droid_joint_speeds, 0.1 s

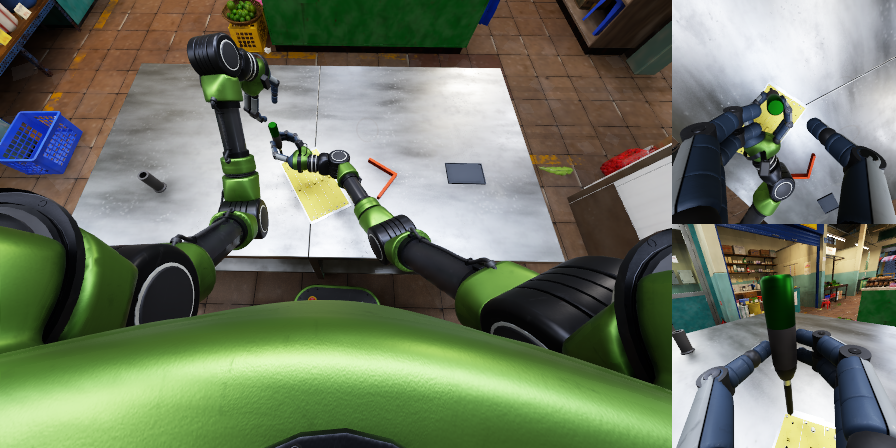R joints -27 28 49 96 -64 -14, 648 239 912, 64 77 0, 77 -64 0, 23, tips 0 -21 145, 12 19 146, -12 19 146. L joints 6 29 108 22 -93 152, 655 243 1047, 17 2 -99, 86 -50 14, 50, tips 0 34 145, 12 -33 146, -12 -32 146. Torso joints 597. Base. Camera 91 5 1577, 36 2 -93, 6 -100 0

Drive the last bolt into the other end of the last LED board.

[0.00, 0.00, 0.00, 0.00, 0.00, 0.00, 0.94, 0.000, 0.000, 0.000, 0.000, 0.000, 0.000, 0.000, 0.000, 0.000, 0.00, 0.00, 0.00, 0.00, 0.00, 0.00, 0.61, 0.000, 0.000, 0.000, 0.000, 0.000, 0.000, 0.000, 0.000, 0.000, 0.000, 0.000, 0.000, 0.00]
